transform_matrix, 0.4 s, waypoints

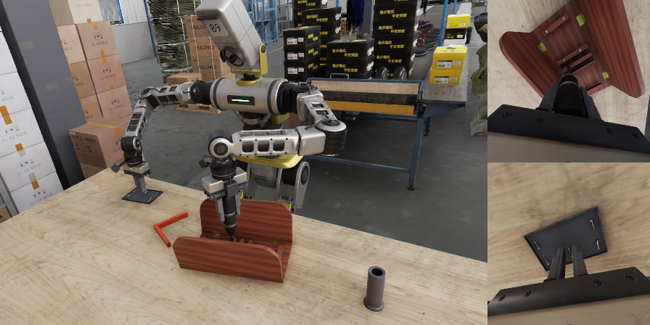R 322 -413 794, 0 0 -100, 2 -100 0, 14. L 489 180 944, 1 0 -100, -88 48 -1, 38. Base. Camera 1087 664 1462, -74 -52 -43, -53 84 -10
right matrix: 1.000 0.021 0.002 0.322 0.021 -1.000 0.001 -0.413 0.002 -0.001 -1.000 0.794; gripper: 0.014
left matrix: -0.480 -0.877 0.008 0.489 -0.877 0.480 -0.004 0.180 0.000 -0.009 -1.000 0.944; gripper: 0.038
base: 0.000 0.000 0.000

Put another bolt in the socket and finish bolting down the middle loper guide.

right matrix: 1.000 0.020 0.001 0.317 0.020 -1.000 0.001 -0.413 0.001 -0.001 -1.000 0.786
left matrix: -0.481 -0.877 0.001 0.488 -0.877 0.481 -0.005 0.180 0.003 -0.003 -1.000 0.938; gripper: 0.000
